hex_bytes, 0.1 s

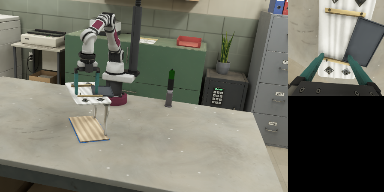R -221 458 1359, 0 100 0, 92 0 40, 80. Camera 669, 3 32 95, 100 -9 0

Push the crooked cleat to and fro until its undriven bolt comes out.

7FE7FC80F800800800004
